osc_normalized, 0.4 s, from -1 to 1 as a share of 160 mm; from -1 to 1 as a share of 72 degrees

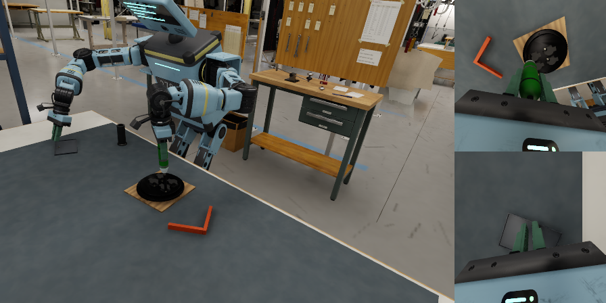R 599 -286 816, 37 3 -93, 9 -100 0, 10. L 530 377 975, -9 -3 -100, -51 -86 7, 33. Base. Camera 1126 1044 1466, -74 -49 -47, -59 80 10

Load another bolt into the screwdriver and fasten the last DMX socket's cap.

[0.000, 0.000, 0.000, 0.000, 0.000, 0.000, 0.82, -0.001, 0.001, -0.012, 0.000, 0.000, 0.000, 1.00, 0.000, 0.000, 0.000]
